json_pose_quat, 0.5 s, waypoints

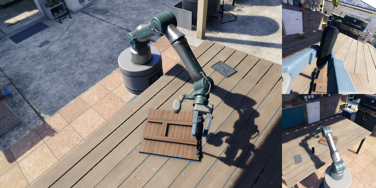R 770 -351 933, 44 -85 -30, -89 -46 0, 29. Base. Camera 1053 -800 1770, -57 40 -72, 69 71 -15
{"arm": {"position": [0.770, -0.351, 0.933], "rotation": [0.308, 0.690, -0.419, 0.503], "gripper": 0.029}, "base": [0.000, 0.000, 0.000]}

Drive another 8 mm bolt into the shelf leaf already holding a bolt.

{"arm": {"position": [0.770, -0.352, 0.926], "gripper": 0.000}}
